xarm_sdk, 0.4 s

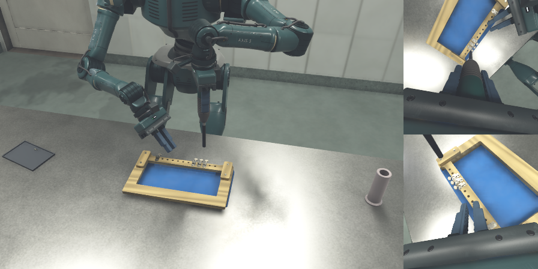R 467 79 65, 25 65 -72, 93 -38 -2, 11. L 476 191 251, -1 1 -100, -91 -41 0, 35. Base. Camera 1361 393 832, -77 -18 -61, -23 97 0
right.set_servo_cartesian([467.4, 79.2, 65.3, -178.2, -44.2, 66.5])
right.set_gripper_position(83)
left.set_servo_cartesian([476.3, 190.9, 250.8, 179.8, 0.5, -65.9])
left.set_gripper_position(274)
base.move(0.0, 0.0, 0.0)

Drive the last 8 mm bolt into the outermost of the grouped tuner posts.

right.set_servo_cartesian([469.7, -14.5, 74.0, -164.9, -33.3, 43.3])
right.set_gripper_position(82)
left.set_servo_cartesian([471.6, 190.1, 261.7, 179.8, 0.6, -65.9])
left.set_gripper_position(5)
base.move(0.0, 0.1, 0.0)
